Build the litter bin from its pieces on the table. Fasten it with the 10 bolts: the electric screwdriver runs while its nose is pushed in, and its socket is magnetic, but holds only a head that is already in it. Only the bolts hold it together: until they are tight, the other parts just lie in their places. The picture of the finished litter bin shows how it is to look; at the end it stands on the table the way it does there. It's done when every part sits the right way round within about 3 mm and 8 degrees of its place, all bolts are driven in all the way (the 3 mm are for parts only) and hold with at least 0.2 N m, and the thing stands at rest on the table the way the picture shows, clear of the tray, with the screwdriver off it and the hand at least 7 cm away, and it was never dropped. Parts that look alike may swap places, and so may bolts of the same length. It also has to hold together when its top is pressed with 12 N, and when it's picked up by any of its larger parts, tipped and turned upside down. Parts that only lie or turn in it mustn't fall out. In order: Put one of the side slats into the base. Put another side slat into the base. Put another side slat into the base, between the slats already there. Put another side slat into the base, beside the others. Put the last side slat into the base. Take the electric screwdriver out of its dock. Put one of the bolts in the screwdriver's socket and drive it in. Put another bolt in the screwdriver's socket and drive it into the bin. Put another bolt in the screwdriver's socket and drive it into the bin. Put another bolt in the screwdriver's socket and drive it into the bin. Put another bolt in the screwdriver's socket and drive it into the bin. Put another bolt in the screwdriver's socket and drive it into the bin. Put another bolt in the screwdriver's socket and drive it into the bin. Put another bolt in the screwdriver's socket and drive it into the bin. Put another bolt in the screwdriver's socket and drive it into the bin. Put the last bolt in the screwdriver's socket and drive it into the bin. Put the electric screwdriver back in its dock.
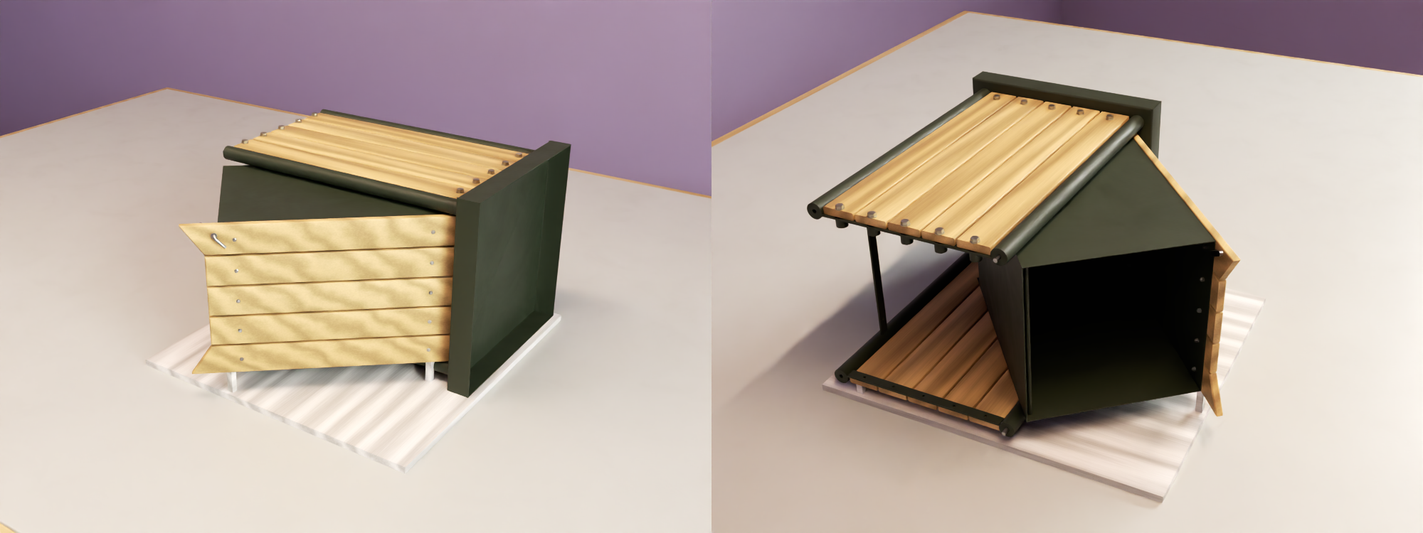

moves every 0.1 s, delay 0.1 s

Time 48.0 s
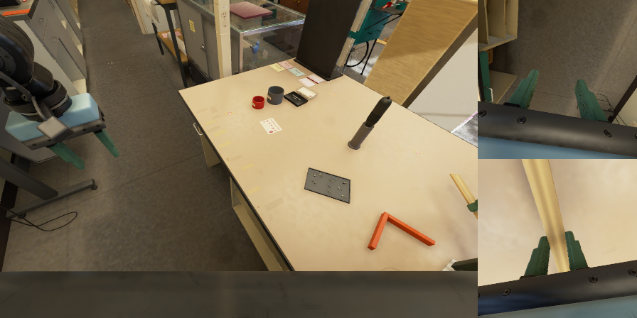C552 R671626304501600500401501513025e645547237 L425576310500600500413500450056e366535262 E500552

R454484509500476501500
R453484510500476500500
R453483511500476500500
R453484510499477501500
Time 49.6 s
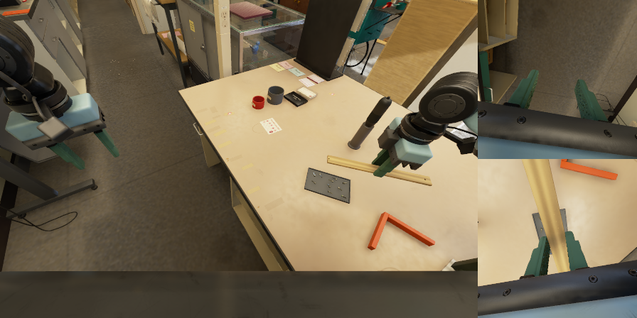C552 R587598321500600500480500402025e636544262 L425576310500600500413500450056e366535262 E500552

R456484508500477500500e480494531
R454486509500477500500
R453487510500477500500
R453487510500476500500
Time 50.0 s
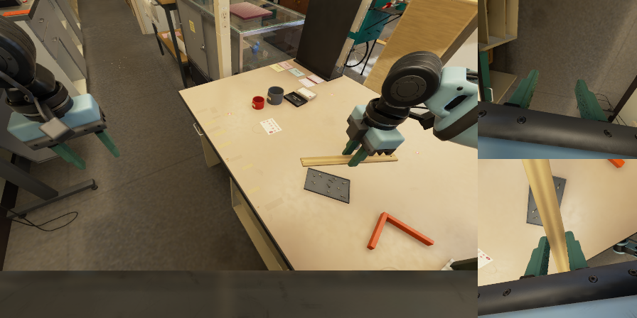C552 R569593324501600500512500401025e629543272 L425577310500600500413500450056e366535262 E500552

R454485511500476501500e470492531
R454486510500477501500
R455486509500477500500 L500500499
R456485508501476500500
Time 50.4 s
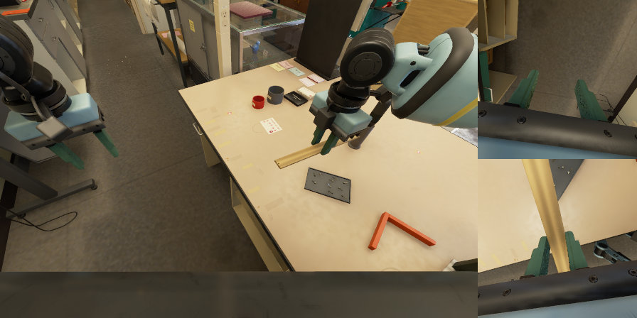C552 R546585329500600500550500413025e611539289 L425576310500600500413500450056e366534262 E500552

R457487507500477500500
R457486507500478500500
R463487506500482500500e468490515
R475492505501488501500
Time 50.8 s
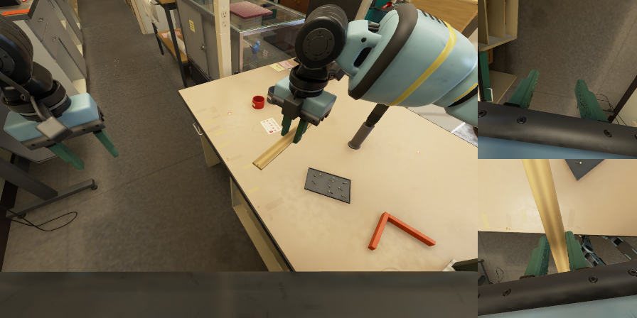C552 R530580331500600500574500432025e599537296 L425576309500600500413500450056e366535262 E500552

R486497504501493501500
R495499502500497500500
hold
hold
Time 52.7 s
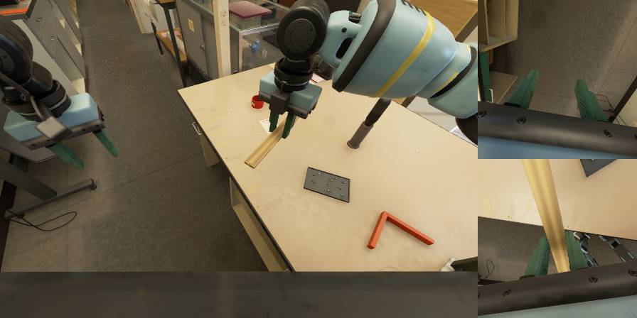C552 R525578332500600500579500439025e595535295 L425576309500600499413500450056e368534260 E500552

B462475474
R501499497 B456471470
B454469468
B454470468
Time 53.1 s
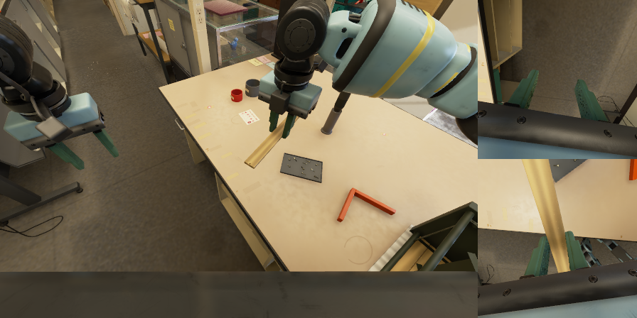C552 R525578333500600500579500439025e592535298 L425576309500600500413500450056e366535262 E500552

B456472470
B462475474
B470480479
B480486486
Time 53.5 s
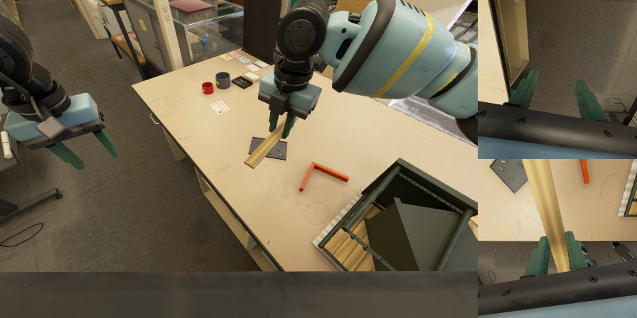C552 R524578333500600501579501439025e592535299 L425576310500600500413500450056e365535262 E500552

B490493493
B496496496
B494494494
B488487489
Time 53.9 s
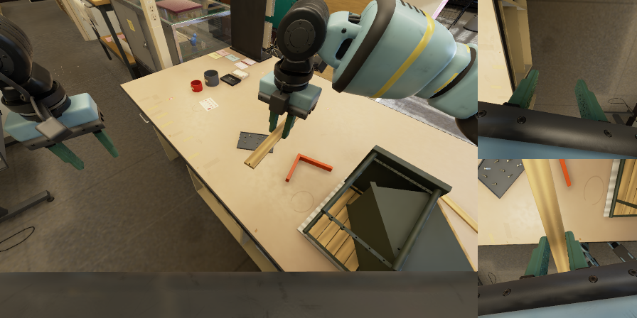C552 R524578333500600500579500439025e592535298 L425576309500600500413500450056e366535262 E500552

B481480483
B475474478
B471470475
B469467473
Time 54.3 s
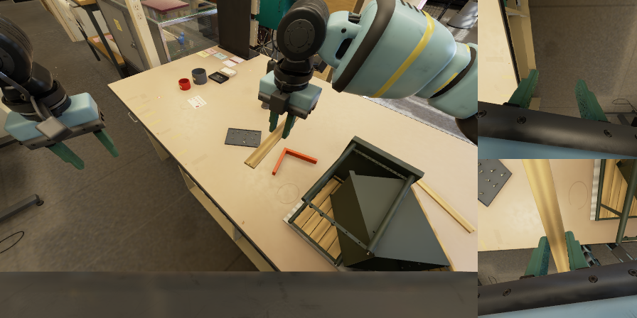C552 R525578332500600500579500439025e592535298 L425576309500600500413500450056e366535261 E500552

B468467472
B468468472
B470469474
B473472477
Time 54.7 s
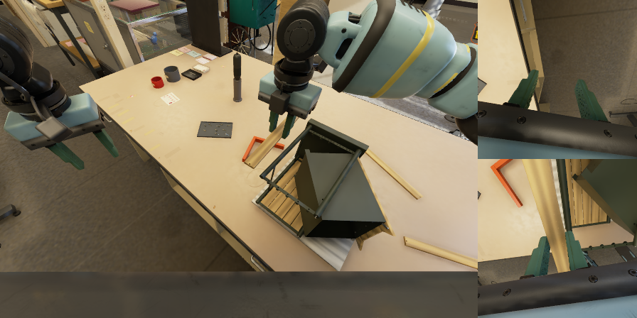C552 R524578333500600500579500439025e592535298 L425576309500600500413499450056e365535262 E500552

B477476480
B482482484
B488488489
B495494495
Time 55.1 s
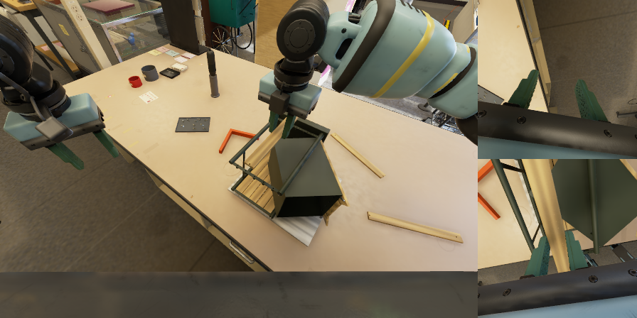C552 R524578333500600501579501439025e592535299 L425576309499600500413499450056e365535262 E500552

hold
hold
hold
hold
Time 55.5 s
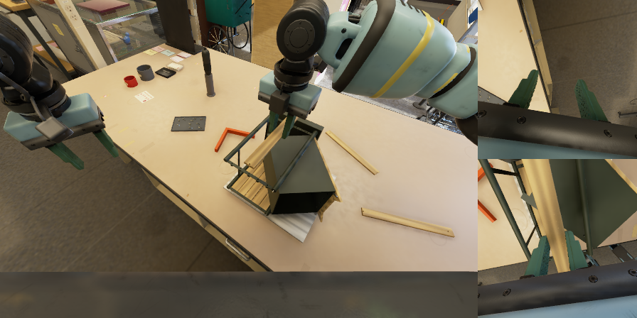C552 R524579332500600500579500439025e592535298 L425576309500600500413500450056e366534261 E500552

hold
hold
hold
hold
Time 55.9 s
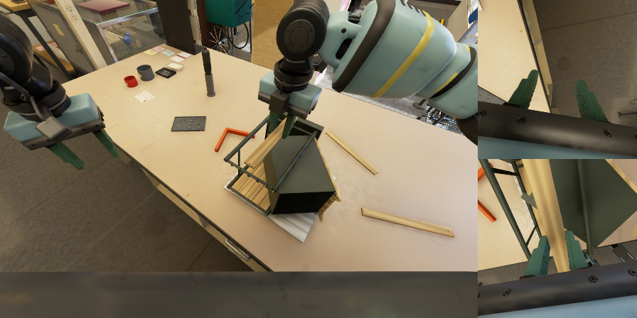C552 R524578332500600500579500439025e592535298 L425576309500600500413500450056e366535261 E500552

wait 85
R501502501
R502508502
R506516503
R511524504499500501500
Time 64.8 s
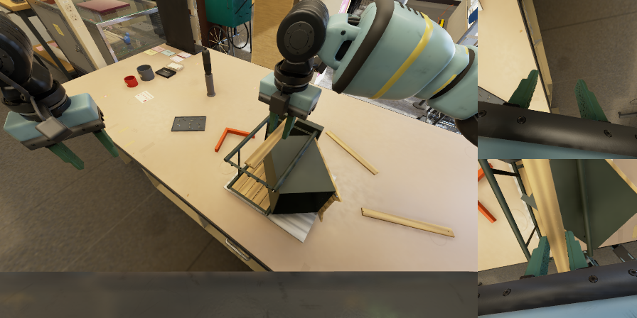C552 R525581333500600500579500439025e593537298 L425576309500600500413500450056e366535262 E500552

R512525504
R508520503
R504514502
R502512501
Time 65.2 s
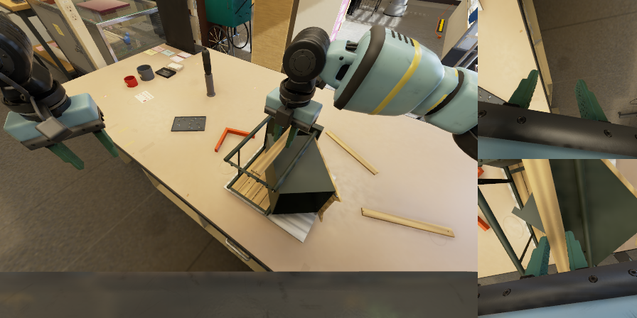C552 R529590335499600499579500439025e596541297 L425576309500600500413500450056e366535261 E500552

R502510501501500499500
R501510501
R501509501501500500500
R501509501501500500500
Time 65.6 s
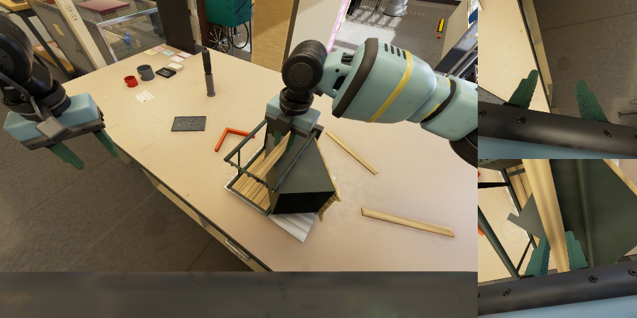C552 R530595335500600500579500439025e596544297 L425576309500600500413500450056e366535262 E500552

R501507501
R500504501499499500500
R500501501498499501500
R500501499498500502500
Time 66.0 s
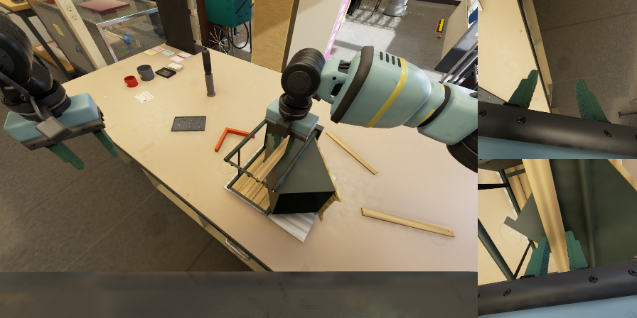C552 R530597336500600501580500440025e596545297 L425576309500600500413500450056e366535262 E500552

R501500499499501501500
R501501499499501501500
R500501500
R500501501499500500500
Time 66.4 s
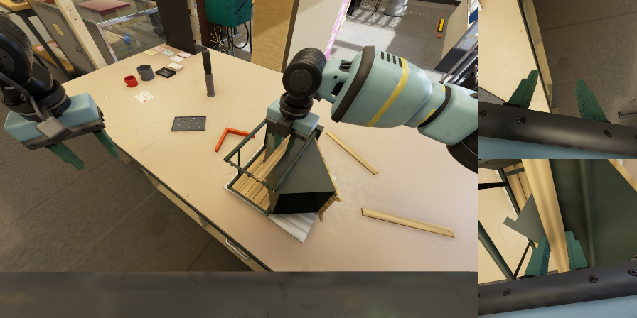C552 R530597335499600499580501440025e597546296 L425576309500600500413500450056e366535261 E500552

R500501501499499500500
R500501501499500501500
R499500500
hold
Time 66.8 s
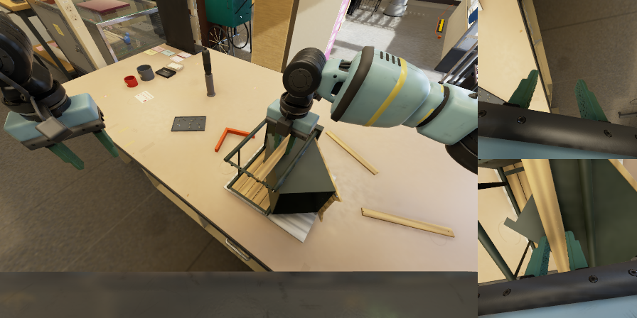C552 R530598336498600498580500440025e597546296 L425576309500600500413500450056e366535262 E500552

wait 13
R500500499
hold
hold
hold
hold
hold
R500500500499500500514
R500500500499500500508
hold
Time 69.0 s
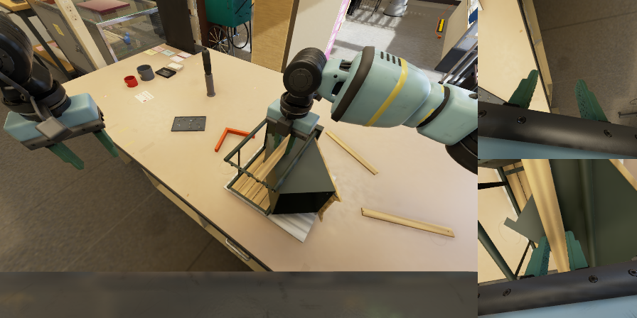C552 R530598336498600497580500440033e596546297 L425576309500600500413500450056e366535262 E500552

hold
R500500500
hold
R500497500
R500492500e500492500
R500484502501500500503
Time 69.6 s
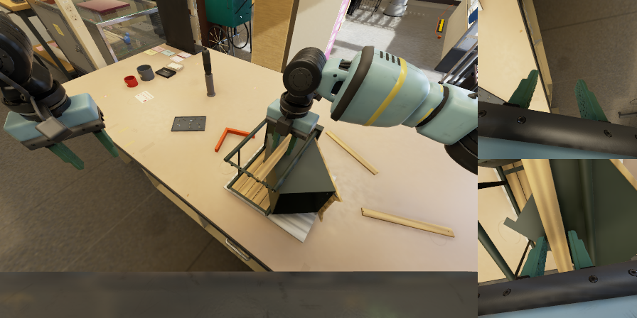C552 R530597336498600497580500440033e596546297 L425576309500600500413500450056e366535262 E500552

R502477505
R504471510500500500513
R506464515500500499500
R509460518501500499511
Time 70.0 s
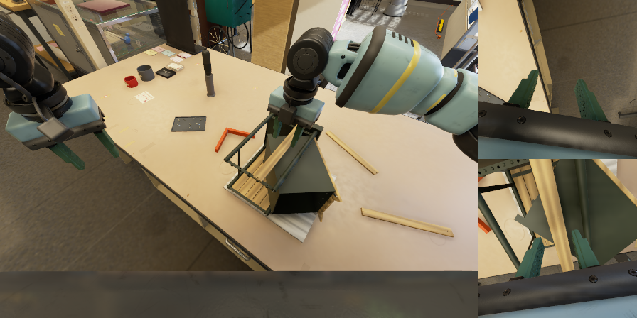C552 R532586339498600498580500440047e595539297 L425576310500600500413500450056e366535262 E500552

R511460520502500499500
R512461521502500499509
R510464520e489477502
R508470517500500499503
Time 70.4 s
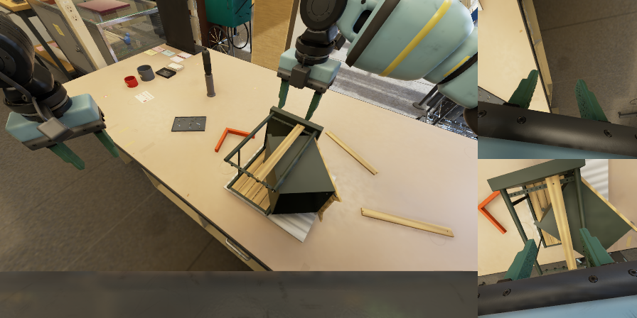C552 R536571347499600500580501440067e593532298 L425576310500600500413500450056e366535262 E500552

R505479512
R503489506
R502496502501500500500
hold
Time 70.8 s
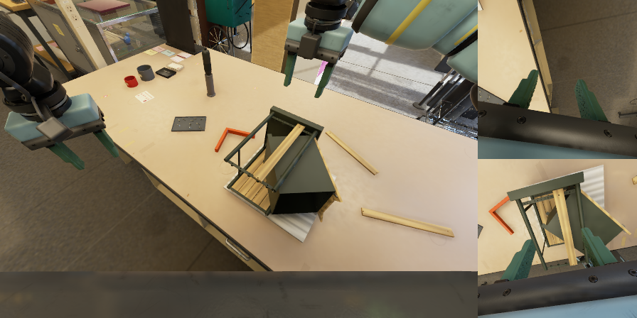C552 R538561352500600500580500440070e589526298 L425576310500600500413500450056e366535262 E500552

hold
hold
hold
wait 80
R502499499500501500497
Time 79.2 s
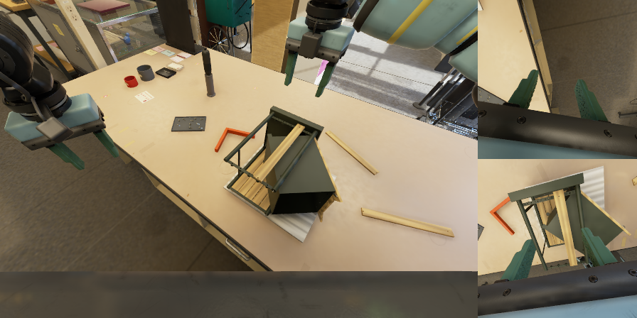C552 R538561352500600500580500440070e589526298 L425576310500600500413500450056e366535262 E500552

R506496496500503500500
R515495489500506500490e518494492
R526495480500510500500e532490484
R535500475500514500500e541491478 Le500501500
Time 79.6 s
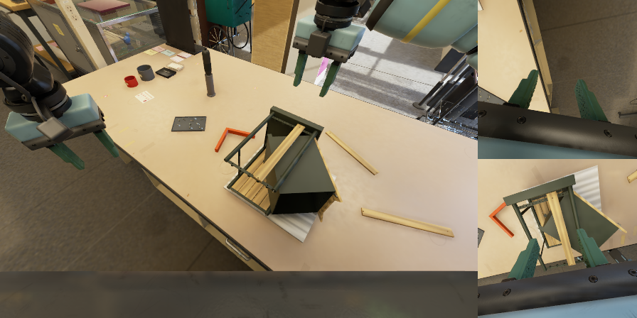C552 R543560349500600501575500434057e593525297 L425577310500600500413500450056e366535262 E500552

R538510473500518500500
R538522474499519500500
R535525477500518500500
R532530478499517500500e533513475
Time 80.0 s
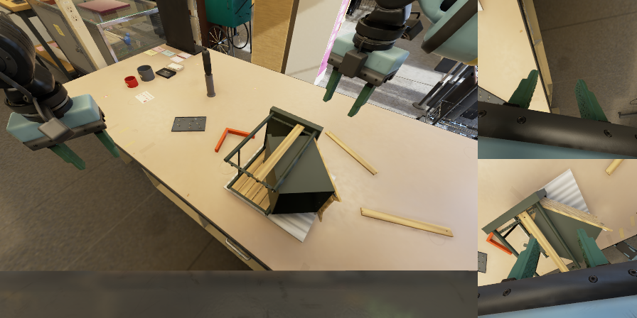C552 R561567336500600501553501415057e615528284 L425577310500600500413500450056e366535262 E500552

R530532478499516500500
R530533479500515500500
R530534480500515500500
R531533480499515500500
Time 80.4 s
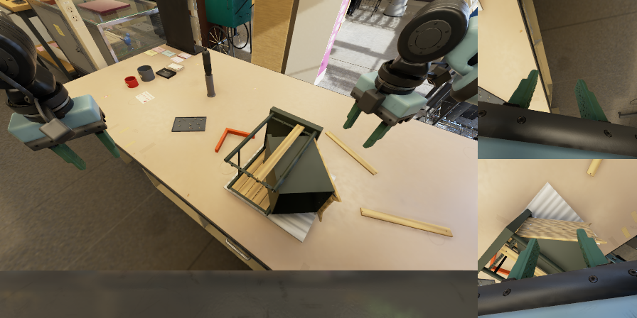C552 R573580328500600501534501406057e625533276 L425577310500600500413500450056e366535262 E500552

R531532479499516500500
R531531479500516500500
R531531479500515500500
R531532478500515500500
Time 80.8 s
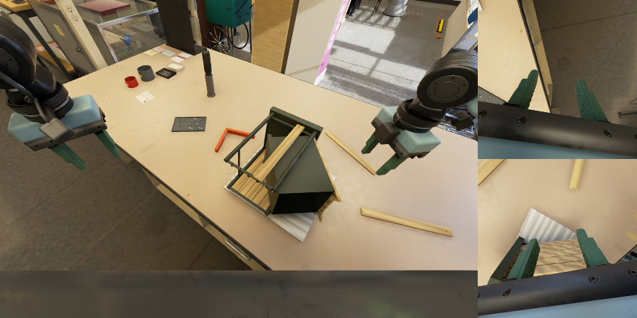C552 R586594319500600501510500401057e635539263 L425577310500600500413500450056e366535262 E500552

R529532478500515500500
R528533478500515500500
R528534478500516500500
R525535481500514500500
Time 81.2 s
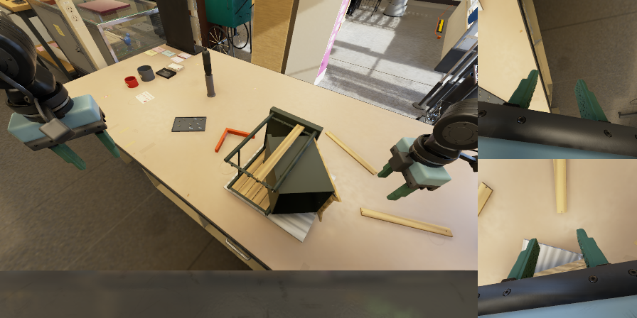C552 R599609309500600500487500401057e642543249 L425577310500600500413500450056e366535262 E500552

R518534487500509500500
R511530493500505500500
R506523498
R502516500
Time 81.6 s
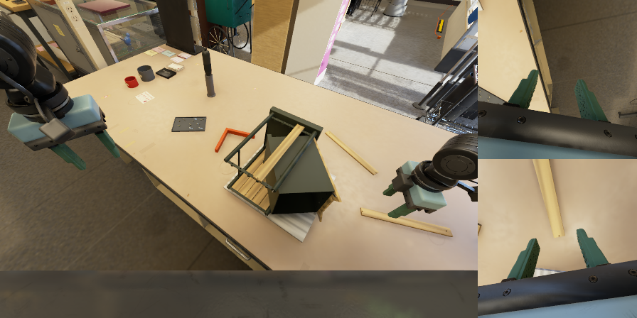C552 R607623305500600500475500403057e644546241 L425577310500600500413500450056e366535262 E500552

hold
hold
hold
hold
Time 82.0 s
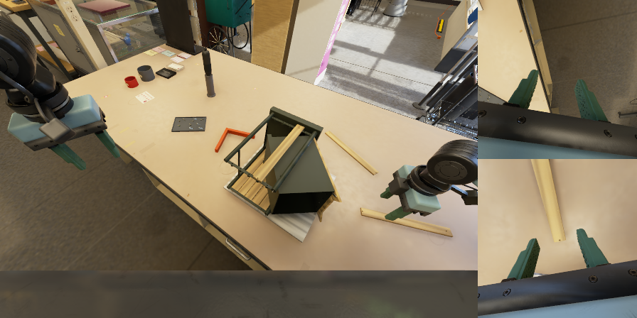C552 R607625305500600501475501403057e644547242 L425577310500600500413500450056e366535262 E500552

hold
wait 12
R500502500500500500495
R500507501
R500514501500500500490
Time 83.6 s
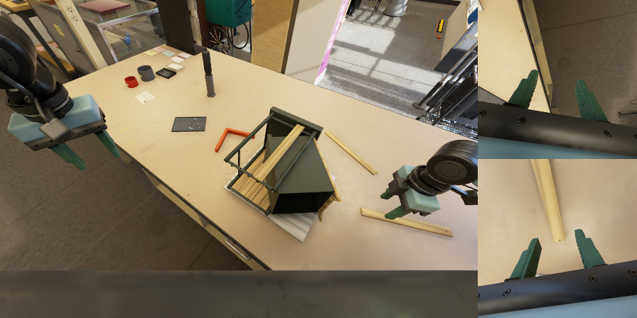C552 R607626305500600501475501403052e644547242 L425577310500600500413500450056e366535262 E500552

R499521501
R498525501500501499496e497504511
R498521501
R499514502
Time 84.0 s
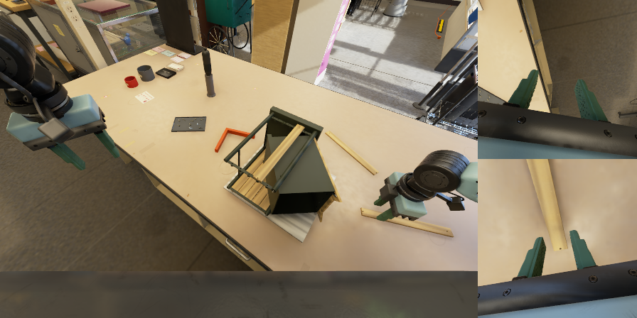C552 R606635305501600500474500403038e643548245 L425576310500600500413500450056e366535262 E500552

R500510501
R501510499
R500508500
R500506500
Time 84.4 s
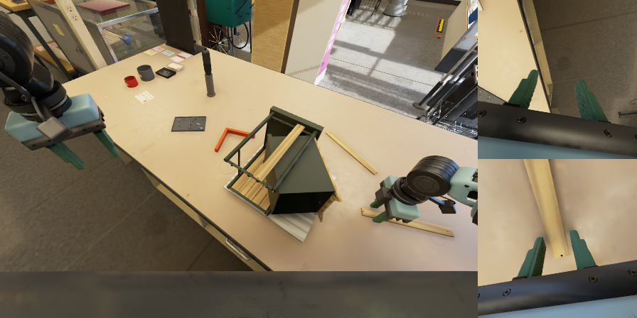C552 R606639305501600500474501403038e642549247 L425576310500600500413500450056e366535262 E500552

R500504500
hold
hold
R500500500500500500481
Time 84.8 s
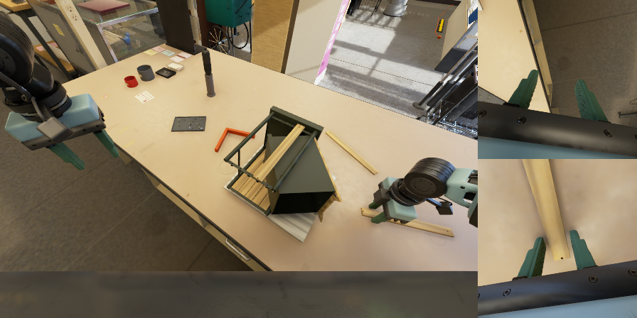C552 R606641305501600500474501403038e642550247 L425576310500600500413500450056e366535262 E500552

hold
hold
hold
R500500500500500500490
R500500500500500500490
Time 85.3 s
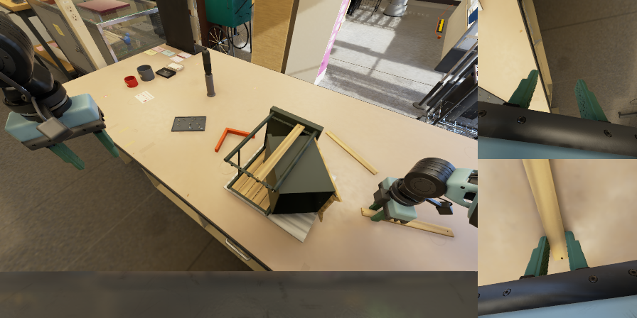C552 R606641305501600500474501403025e642550247 L425576310500600500413500450056e366535262 E500552

R500500500500500500490
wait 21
R500496500
R500489500
R498481500
R497473500
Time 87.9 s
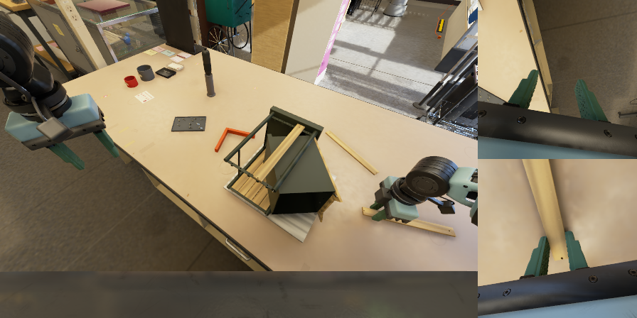C552 R606638305501600501474501403025e642549247 L425576310500600500413500450056e366535262 E500552

R494465501499497500500
R489459502499492500500
R486456504500488500500
R485456504500487500500
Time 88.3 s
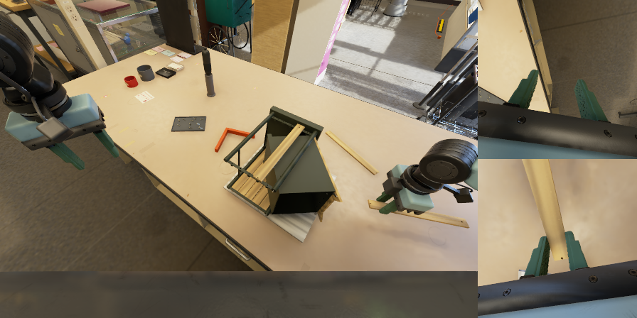C552 R603624306501600500480501402025e643546244 L425576310500600500413500450056e366535262 E500552

R482456504499487500500
R478456505499487500500e496488514
R476456507500486500500
R476457509500486500500
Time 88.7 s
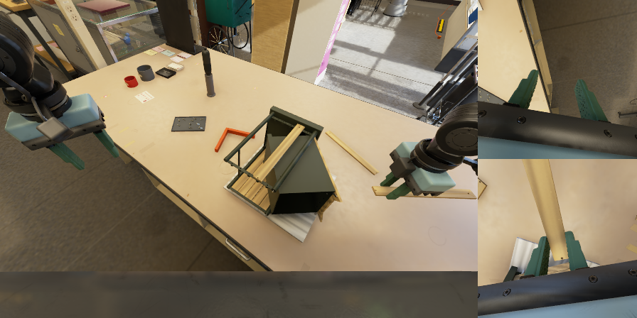C552 R595604308501600500499500400025e642542248 L425576310500600500413500450056e366535262 E500552

R474460509499486500500
R469463509500485500500
R462470509500484500500e483486532
R455479510500484500500
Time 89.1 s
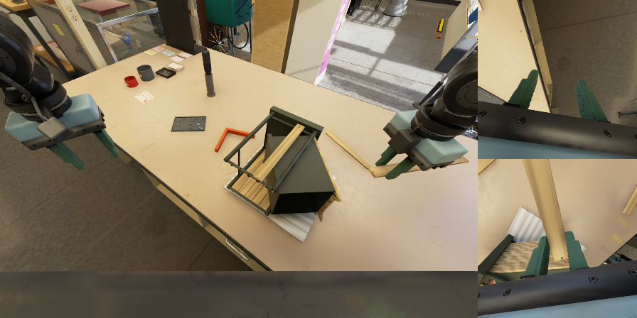C552 R583586311501600501522500402025e638537258 L425576310500600500413500450056e366535262 E500552

R453487511500485500500
R452493512500486501500
R452497513500486501500e469493535
R451499513500486500500
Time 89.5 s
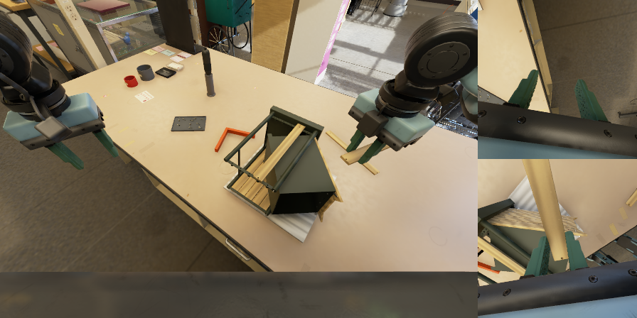C552 R561579316501600500546500411025e623531278 L425576309500600500413500450056e366535262 E500552

R450501512500487500500
R449503511500487500500
R450501512501487501500e460496527
R451500512501487501500
